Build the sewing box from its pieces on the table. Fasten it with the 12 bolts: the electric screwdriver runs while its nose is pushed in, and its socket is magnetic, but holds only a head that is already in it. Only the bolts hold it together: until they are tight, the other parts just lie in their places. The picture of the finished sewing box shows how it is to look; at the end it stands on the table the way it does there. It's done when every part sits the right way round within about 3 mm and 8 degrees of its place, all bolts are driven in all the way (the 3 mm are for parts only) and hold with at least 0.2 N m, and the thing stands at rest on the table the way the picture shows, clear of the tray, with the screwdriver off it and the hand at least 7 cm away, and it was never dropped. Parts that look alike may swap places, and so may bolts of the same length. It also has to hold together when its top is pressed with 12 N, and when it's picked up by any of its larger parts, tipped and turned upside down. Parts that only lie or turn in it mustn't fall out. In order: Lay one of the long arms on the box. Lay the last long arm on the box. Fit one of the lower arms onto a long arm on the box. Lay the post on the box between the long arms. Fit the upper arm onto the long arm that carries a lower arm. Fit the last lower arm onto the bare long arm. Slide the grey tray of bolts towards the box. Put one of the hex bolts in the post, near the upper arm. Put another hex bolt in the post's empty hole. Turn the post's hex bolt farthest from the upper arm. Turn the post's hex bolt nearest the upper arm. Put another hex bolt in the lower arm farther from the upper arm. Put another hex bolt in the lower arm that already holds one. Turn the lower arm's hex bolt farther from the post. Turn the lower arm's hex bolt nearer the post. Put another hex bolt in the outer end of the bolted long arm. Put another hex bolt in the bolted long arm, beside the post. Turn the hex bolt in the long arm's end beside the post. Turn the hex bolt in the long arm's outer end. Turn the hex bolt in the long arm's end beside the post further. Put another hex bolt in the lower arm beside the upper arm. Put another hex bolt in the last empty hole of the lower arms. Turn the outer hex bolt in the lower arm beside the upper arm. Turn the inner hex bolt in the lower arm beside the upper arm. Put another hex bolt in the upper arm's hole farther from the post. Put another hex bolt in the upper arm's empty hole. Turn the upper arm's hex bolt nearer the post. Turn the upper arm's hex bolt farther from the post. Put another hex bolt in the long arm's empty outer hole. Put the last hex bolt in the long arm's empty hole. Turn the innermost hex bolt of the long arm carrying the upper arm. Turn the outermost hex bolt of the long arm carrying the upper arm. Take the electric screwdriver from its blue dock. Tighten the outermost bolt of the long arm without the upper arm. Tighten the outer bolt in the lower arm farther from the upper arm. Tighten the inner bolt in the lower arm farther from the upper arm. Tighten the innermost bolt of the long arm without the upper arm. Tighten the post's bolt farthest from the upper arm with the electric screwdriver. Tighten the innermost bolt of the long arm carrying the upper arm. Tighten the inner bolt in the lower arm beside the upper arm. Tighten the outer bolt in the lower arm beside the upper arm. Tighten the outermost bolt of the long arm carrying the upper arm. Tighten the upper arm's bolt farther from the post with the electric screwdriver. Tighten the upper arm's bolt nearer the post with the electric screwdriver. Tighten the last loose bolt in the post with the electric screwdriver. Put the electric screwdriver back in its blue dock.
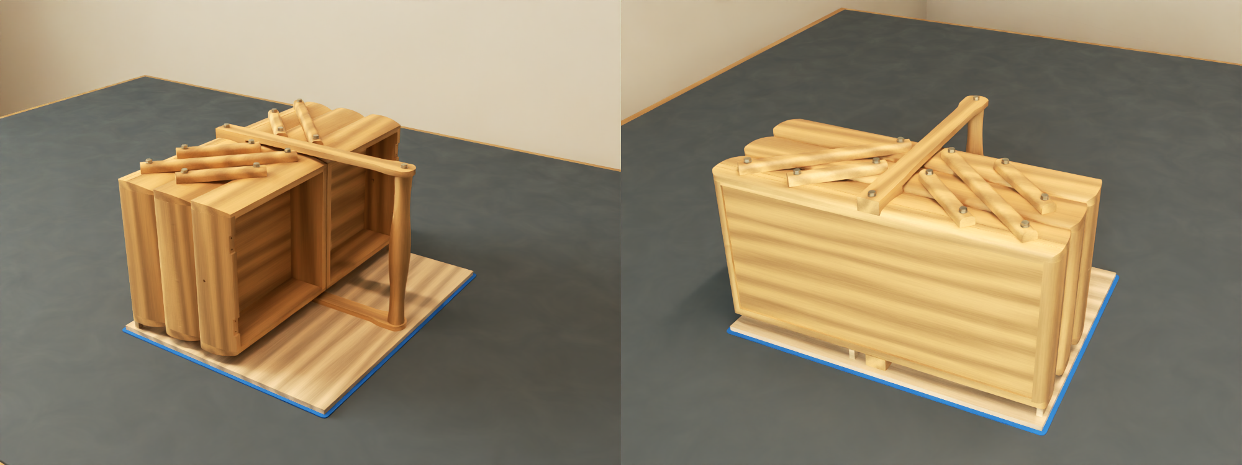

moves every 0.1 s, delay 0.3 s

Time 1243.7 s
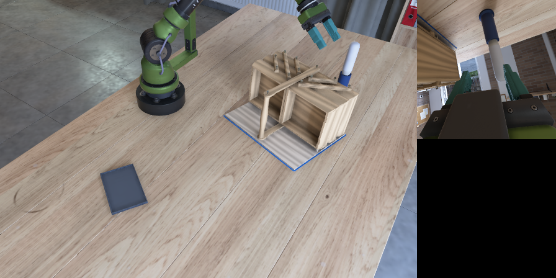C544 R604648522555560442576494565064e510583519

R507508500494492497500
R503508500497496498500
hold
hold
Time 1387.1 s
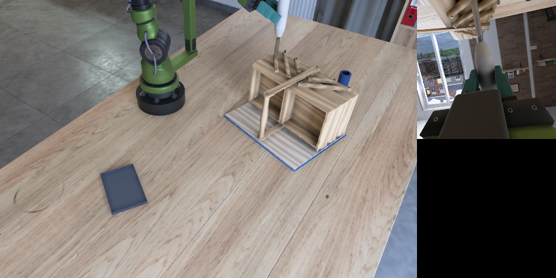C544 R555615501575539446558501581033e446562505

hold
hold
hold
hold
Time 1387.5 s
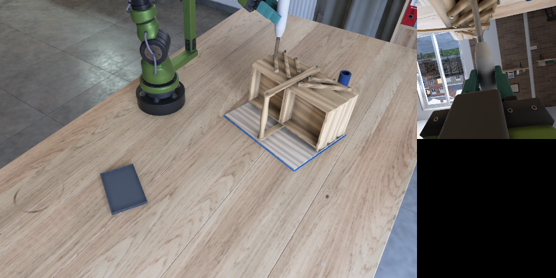C544 R555615501575539446558501581033e446562505

R500504499
hold
hold
hold
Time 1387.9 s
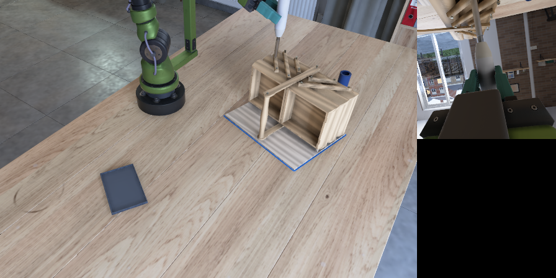C544 R555615501575539446558500581033e446562505

hold
R500504499
hold
hold
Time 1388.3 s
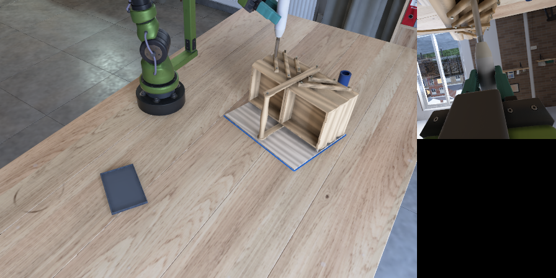C544 R555616501575539446558500581033e446562505

R501504500
hold
hold
hold
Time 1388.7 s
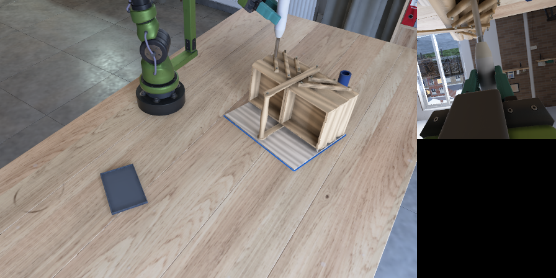C544 R555616501575539446558500581033e446562505

hold
hold
hold
R500504499
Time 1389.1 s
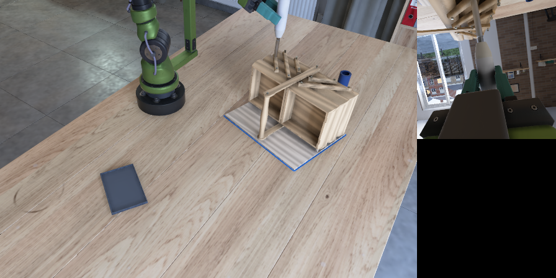C544 R555616501575539446558501581033e446562505

hold
hold
R500503499
hold
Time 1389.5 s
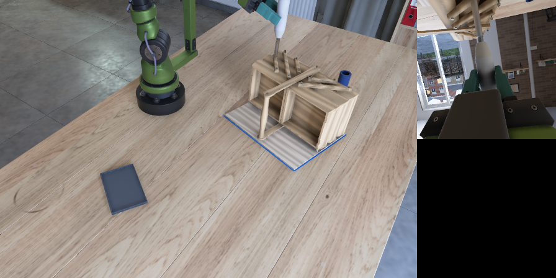C544 R555616501575539446558501581033e446562505

hold
hold
hold
R500503499
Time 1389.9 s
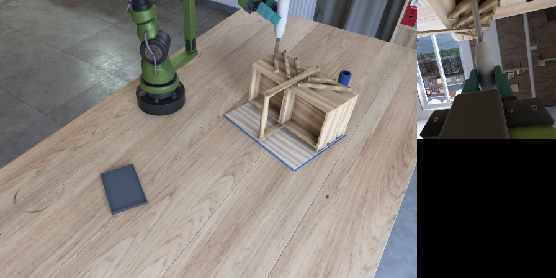C544 R555616501575539446558500581033e446562505

hold
hold
R500504500
hold
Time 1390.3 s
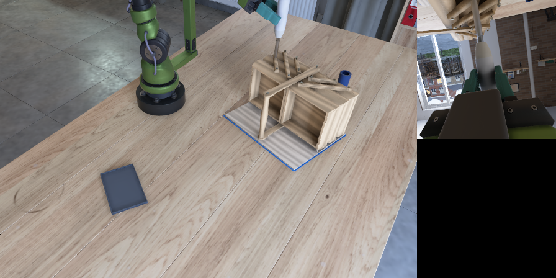C544 R555616501575539446558500581033e446562505

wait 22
R500501499
R500497499501500500500
R500490500
R501480501500499500500
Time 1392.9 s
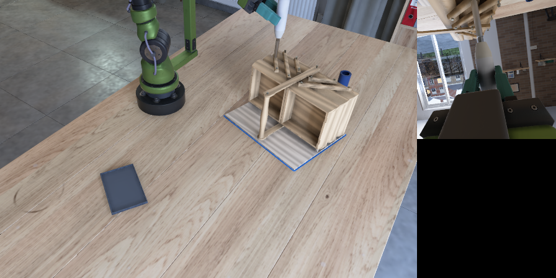C544 R555616501575539446558500581033e446562505

R505478505500495500500
R513487511500489500500
R518495515500485499500
R519501515500484499500
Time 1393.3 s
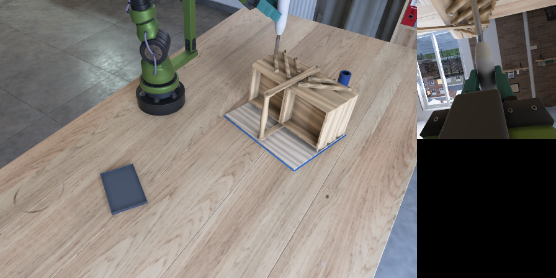C544 R555612501575540447558500582033e444562505

R514505512500487500500
R507508507499493500500
R502507502
hold
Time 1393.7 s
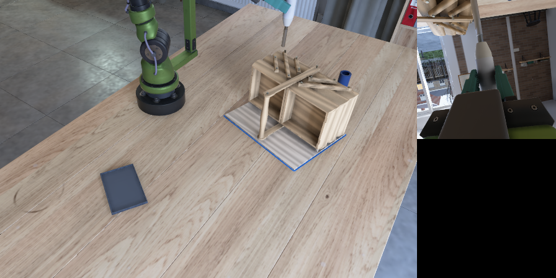C544 R562609507584539462541499591033e443562504

hold
hold
hold
hold
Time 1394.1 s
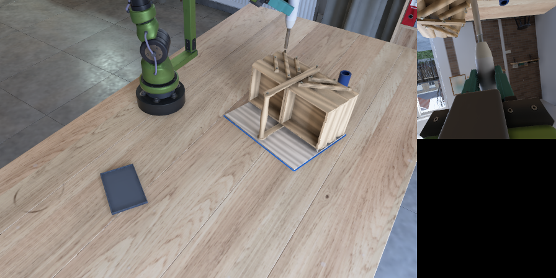C544 R563612509586539467535500594033e445562504

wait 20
R500501500
R500503500
R500504500
R500503500
R500502500
hold
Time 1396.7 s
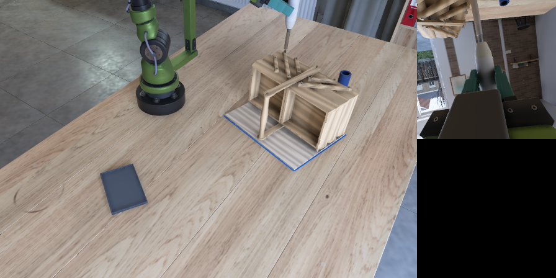C544 R563612508586539467535500594033e445562504

R499501501
R498501501
R498501500
R498500498
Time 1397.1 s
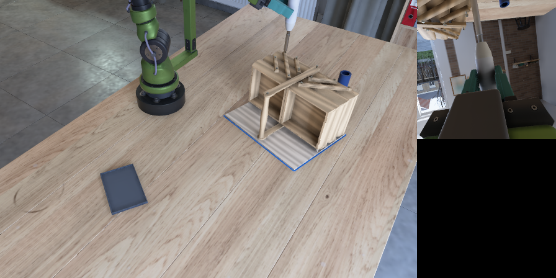C544 R563614508586539467535500594033e446562504

R500499497
R502499497500500501500
R502499499
R502499500
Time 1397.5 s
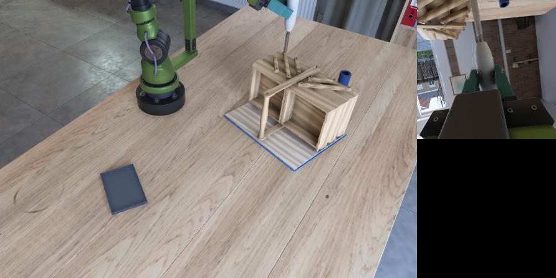C544 R563614508586538468535500594033e445562504

R502499502
R501499502
R500499503
R499499503
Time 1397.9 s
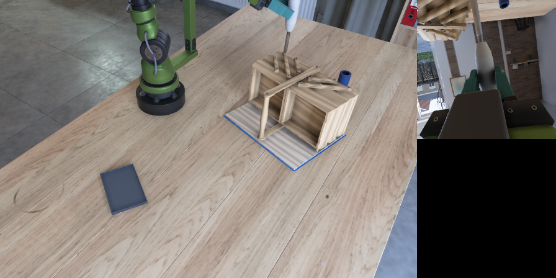C544 R564614508586540468535500594033e446562504

R498499502
R498499500
R499499499
R500500499
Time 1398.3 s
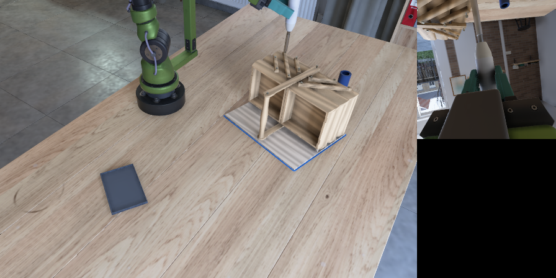C544 R564614509586540467536501593033e447562504

R501501500
R501502500
R500503499
hold
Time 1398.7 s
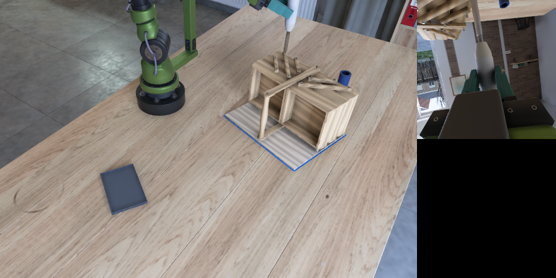C544 R563614508586539468535500594033e446562504

R500503499
R500504500
hold
R500504500
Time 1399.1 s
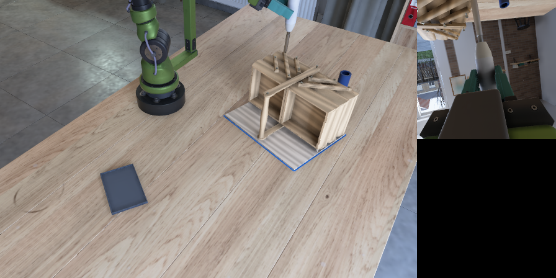C544 R564614508586539468535500594033e446562504

hold
R500504499
hold
hold
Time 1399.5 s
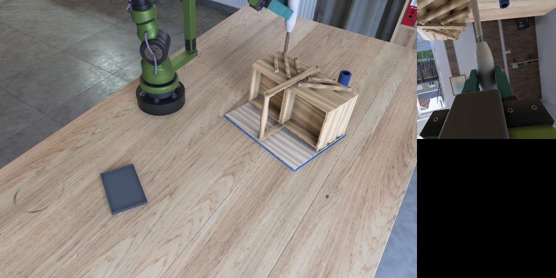C544 R563615509586539467535500594033e446562504

hold
hold
hold
hold
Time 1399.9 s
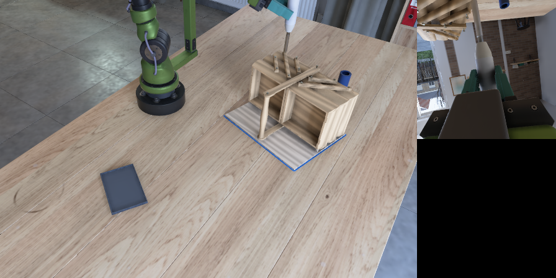C544 R563615508586539468535500594033e446562504

hold
hold
hold
hold
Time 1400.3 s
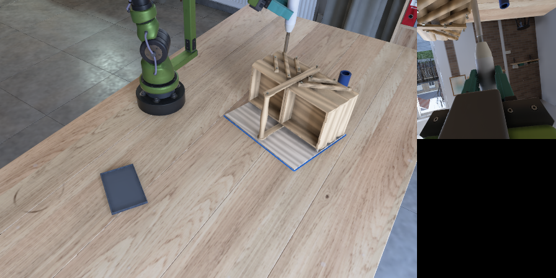C544 R563615508586539468535500594033e446562504

hold
hold
hold
hold
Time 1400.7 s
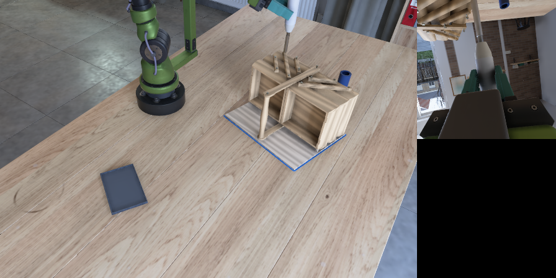C544 R563615508586539468535500594033e446562504

hold
hold
hold
hold
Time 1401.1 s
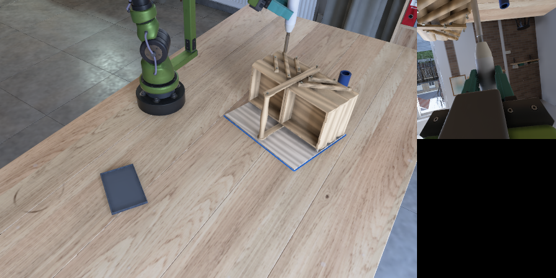C544 R563615508586539468535500594033e446562504

hold
hold
R500504499
hold
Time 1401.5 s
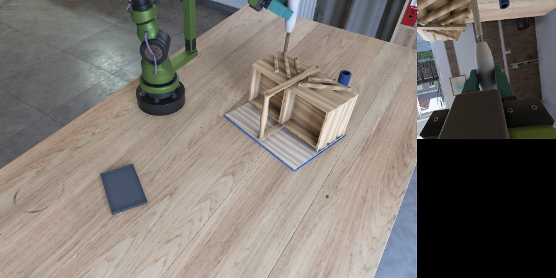C544 R563615508586539468535500594033e446562504

R500505499
hold
R500504500
hold
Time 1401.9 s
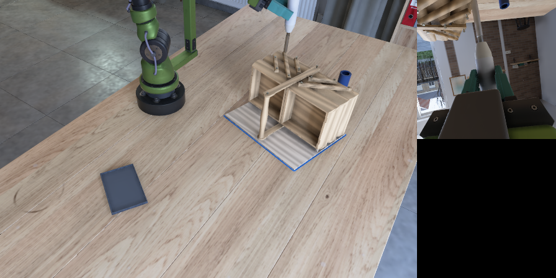C544 R563615508586539468535500594033e446562504

R501504500
hold
hold
R500504499
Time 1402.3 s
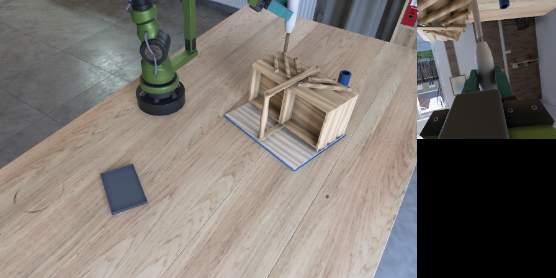C544 R563615508586539467535500594033e446562504

R500504500
hold
hold
hold
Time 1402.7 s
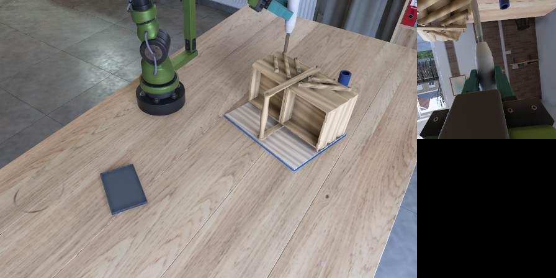C544 R563616509586539468535500594033e447562504

R501504500
hold
R500504499
hold
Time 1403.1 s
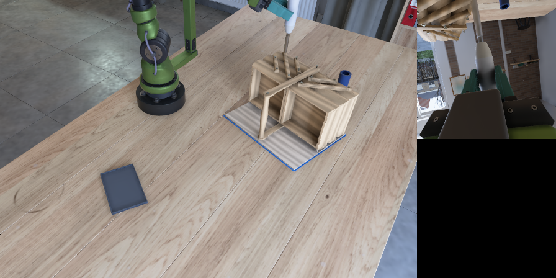C544 R563616509586539467535501594033e447562504

hold
hold
R500504500
hold
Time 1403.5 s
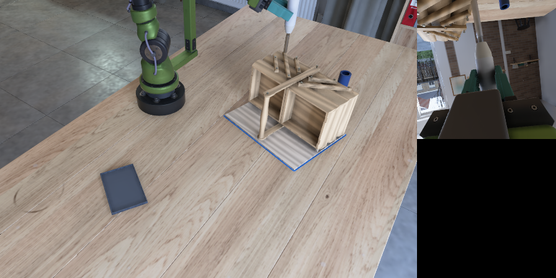C544 R563616509586539468535500594033e447562504

hold
hold
hold
hold
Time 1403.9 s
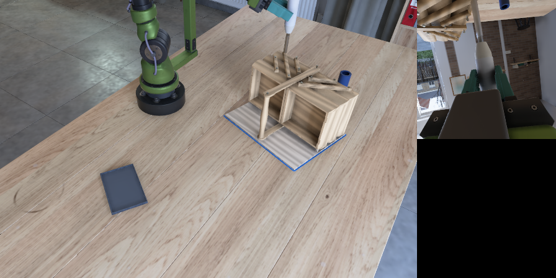C544 R563616509586539467535500594033e447562504

R500504500
hold
hold
hold
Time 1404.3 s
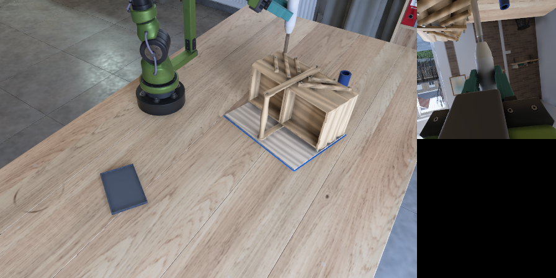C544 R563616509586539467535500594033e447562504

R501504500
hold
R501504500
hold
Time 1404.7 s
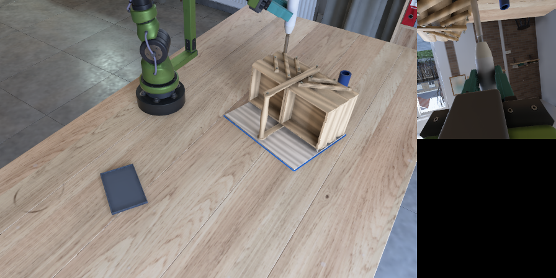C544 R563616509586539467535501594033e447562504

hold
hold
hold
hold
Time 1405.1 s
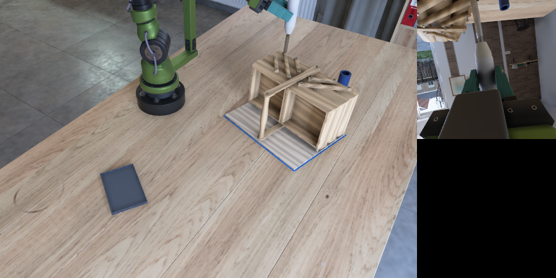C544 R564616509586539468535501594033e447562504

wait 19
R501500499
R501494499
R501486499
R503479496
R510483487
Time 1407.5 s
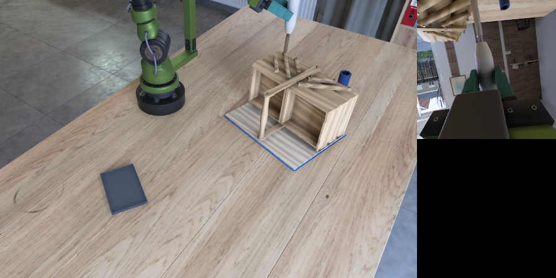C544 R564616508586540467535500594033e447562504

R517490478
R518498478
R514502483
R507506491
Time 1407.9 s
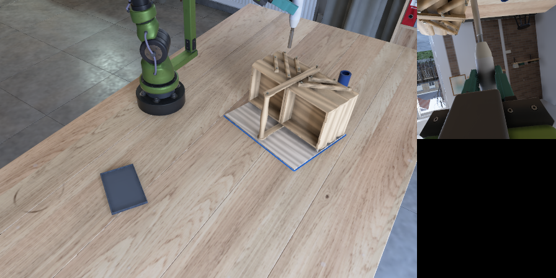C544 R567610505586540468535500594033e446562504

R502506497
hold
hold
hold
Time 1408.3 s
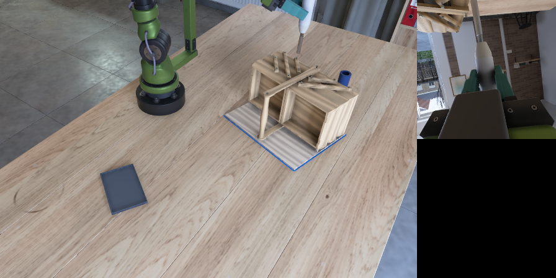C544 R572611499586539468535500594033e450561504

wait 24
R500500500
R500502500
R499504500
R499503500
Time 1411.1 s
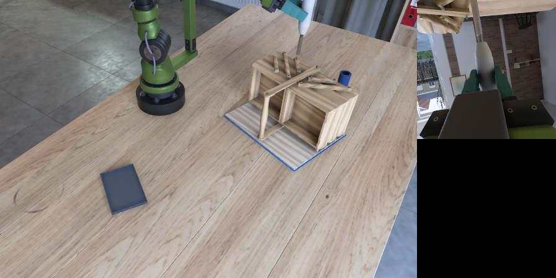C544 R572612499586539468535500594033e451561504

R499502500
R499502500
R499502501
R498501501
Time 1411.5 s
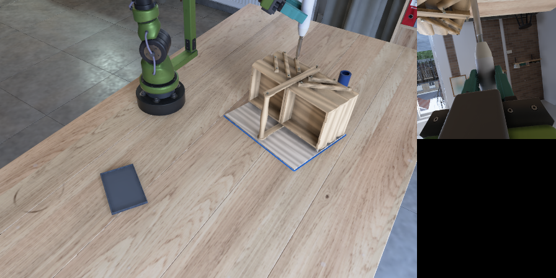C544 R571613499586539468535500594033e451561504

R498501501
R499501499
R500501498
R501501498
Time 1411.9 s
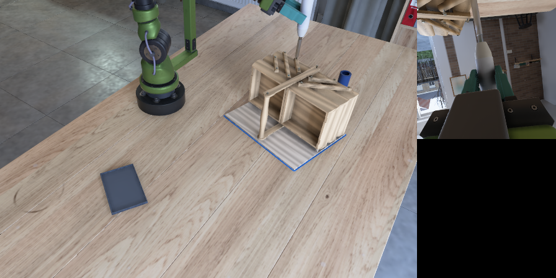C544 R571614499586539468535500594033e451561504

R502501498
R502501499
R502501500
R501501501
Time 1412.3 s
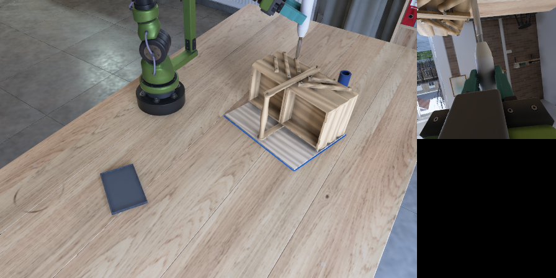C544 R571614499586539468535500594033e451561504

R500500502
R499499503
R498499502
R498499500
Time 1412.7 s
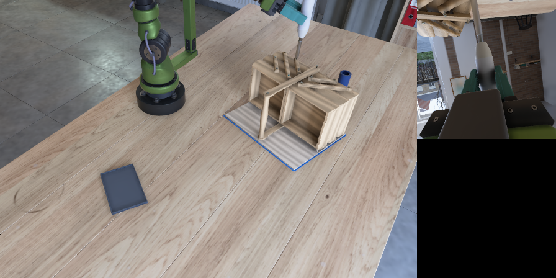C544 R571614499586540468535500594033e452561504

R498499499
R500500499
R501500499
R501501499
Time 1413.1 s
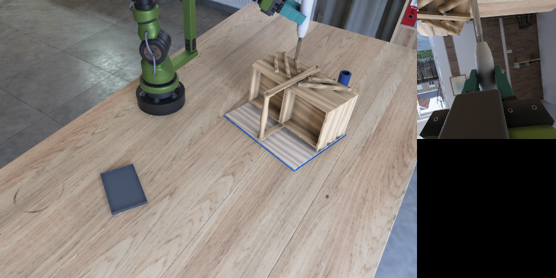C544 R571614499586539467535500594033e451561504

R500502499
R500503499
R500504499
hold
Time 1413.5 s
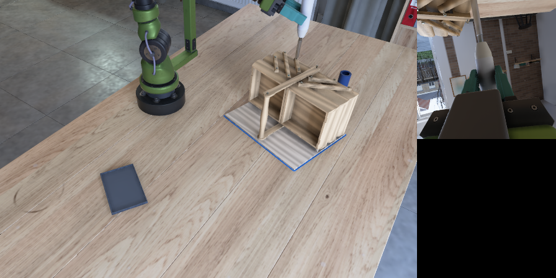C544 R571614499586539468535500594033e451561504

R500504500
hold
R500504499
hold
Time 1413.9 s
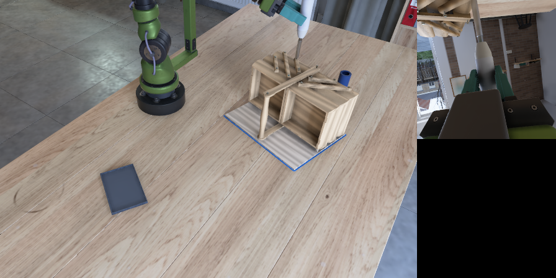C544 R571615499586539468535500594033e451561504

hold
hold
hold
hold
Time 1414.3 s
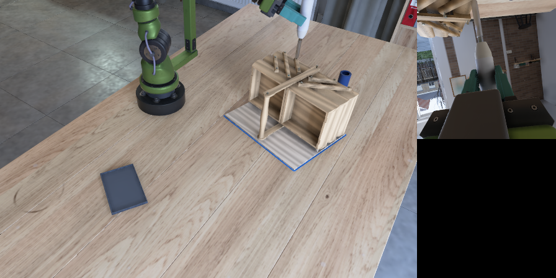C544 R571615499586539468535500594033e452561504

hold
hold
hold
hold
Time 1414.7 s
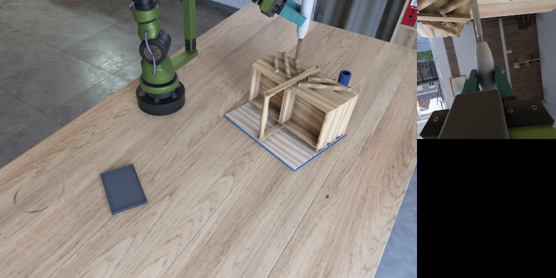C544 R571615499586539468535500594033e452561504

hold
hold
hold
hold
